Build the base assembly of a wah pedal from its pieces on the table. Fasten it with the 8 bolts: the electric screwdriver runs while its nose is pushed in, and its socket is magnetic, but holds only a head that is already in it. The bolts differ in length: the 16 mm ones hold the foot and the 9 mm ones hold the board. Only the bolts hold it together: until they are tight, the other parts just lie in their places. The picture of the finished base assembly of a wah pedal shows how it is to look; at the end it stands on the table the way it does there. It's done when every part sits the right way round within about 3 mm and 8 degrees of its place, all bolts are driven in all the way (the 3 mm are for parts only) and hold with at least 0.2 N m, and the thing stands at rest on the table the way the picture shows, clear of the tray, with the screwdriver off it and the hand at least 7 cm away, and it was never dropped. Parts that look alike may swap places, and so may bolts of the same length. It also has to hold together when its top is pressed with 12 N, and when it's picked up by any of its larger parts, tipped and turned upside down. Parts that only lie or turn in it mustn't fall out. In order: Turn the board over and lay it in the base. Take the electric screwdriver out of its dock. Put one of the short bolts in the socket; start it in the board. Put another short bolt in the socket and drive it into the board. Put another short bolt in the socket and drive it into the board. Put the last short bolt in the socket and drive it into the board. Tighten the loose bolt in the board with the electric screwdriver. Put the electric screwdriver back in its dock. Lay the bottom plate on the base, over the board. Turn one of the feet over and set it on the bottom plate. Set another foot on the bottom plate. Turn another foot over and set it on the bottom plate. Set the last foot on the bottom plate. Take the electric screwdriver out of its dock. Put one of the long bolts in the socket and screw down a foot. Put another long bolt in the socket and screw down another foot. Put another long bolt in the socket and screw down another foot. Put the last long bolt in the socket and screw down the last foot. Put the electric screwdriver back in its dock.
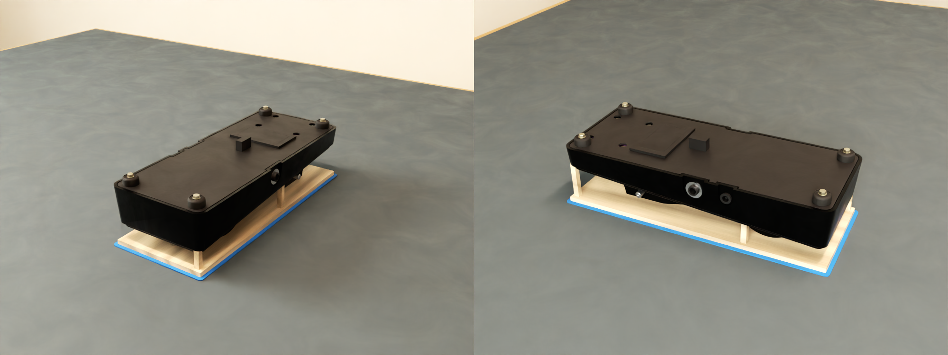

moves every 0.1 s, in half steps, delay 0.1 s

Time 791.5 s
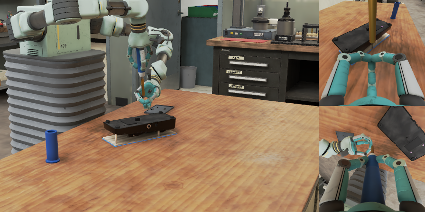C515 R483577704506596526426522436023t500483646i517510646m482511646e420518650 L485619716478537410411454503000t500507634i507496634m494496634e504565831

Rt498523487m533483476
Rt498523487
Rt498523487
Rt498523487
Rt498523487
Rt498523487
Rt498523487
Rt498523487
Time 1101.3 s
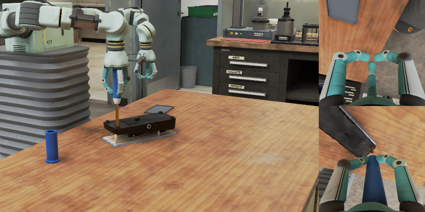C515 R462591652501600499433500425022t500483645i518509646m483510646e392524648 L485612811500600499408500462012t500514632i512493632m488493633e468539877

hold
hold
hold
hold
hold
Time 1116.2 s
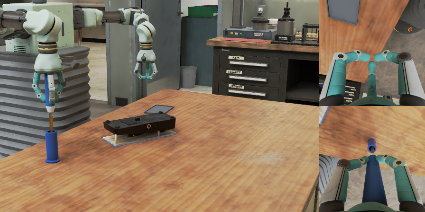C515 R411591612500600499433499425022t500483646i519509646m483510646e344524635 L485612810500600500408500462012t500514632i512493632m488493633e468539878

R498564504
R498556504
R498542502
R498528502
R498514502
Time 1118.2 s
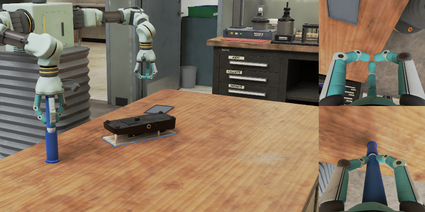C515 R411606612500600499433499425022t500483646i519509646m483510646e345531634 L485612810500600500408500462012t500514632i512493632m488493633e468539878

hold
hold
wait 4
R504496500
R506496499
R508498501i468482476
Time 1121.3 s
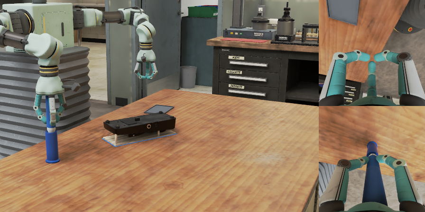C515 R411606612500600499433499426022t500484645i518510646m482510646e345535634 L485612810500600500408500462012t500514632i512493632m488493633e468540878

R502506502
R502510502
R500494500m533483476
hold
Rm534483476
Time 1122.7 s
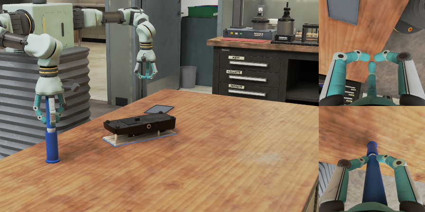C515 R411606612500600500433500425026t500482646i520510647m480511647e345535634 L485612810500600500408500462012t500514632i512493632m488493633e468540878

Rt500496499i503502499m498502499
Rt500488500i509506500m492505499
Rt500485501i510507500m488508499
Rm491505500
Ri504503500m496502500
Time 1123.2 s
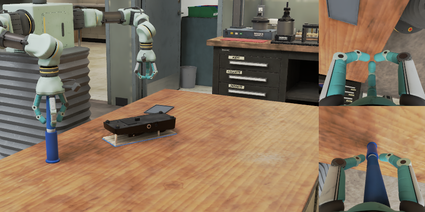C515 R412606612500600499433500425050t500468646i528516646m470517646e345535634 L485612810500600500408500462012t500514632i512493632m488493633e468540878

hold
Rt500499500
R498496502
R498486502
R498472502
R498450502
R500428502
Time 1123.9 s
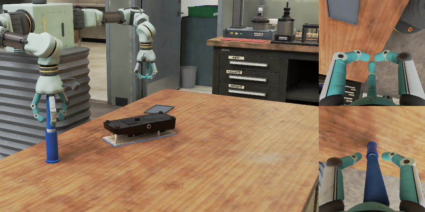C515 R411604612500600499433500425056t500464646i531518646m469518646e344533634 L485612810500600500408500462012t500514632i512493632m488493633e468540878

R500406502
R500392502
R498392502
R498400502
R498422502
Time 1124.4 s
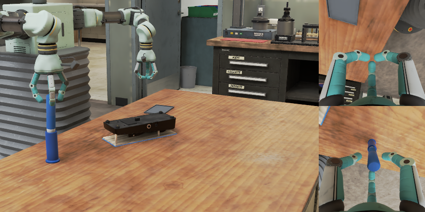C515 R412584612501600499433500425056t500464646i531518646m469518646e344525635 L485612810500600500408500462012t500514632i512493632m488493633e468540878

R498444502
R498470502
hold
hold
hold
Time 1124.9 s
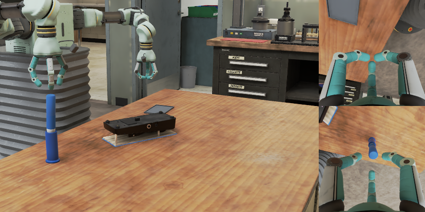C515 R411575612500600499433500425056t500464646i531518646m469518646e344522635 L485612810500600500408500462012t500514632i512493632m488493633e468540878

hold
hold
hold
hold
hold
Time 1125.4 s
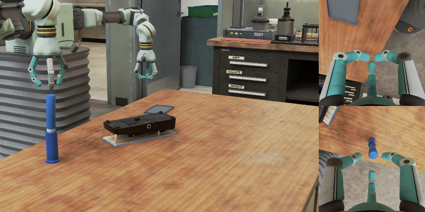C515 R411575612500600499433500425056t500464646i531518646m469518646e344522635 L485612810500600500408500462012t500514632i512493632m488493633e468540878

hold
hold
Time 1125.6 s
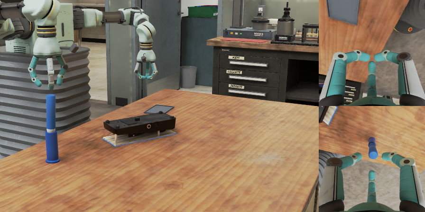C515 R411575612500600499433500425056t500464646i531518646m469518646e344522635 L485612810500600500408500462012t500514632i512493632m488493633e468540878

R498496502
done
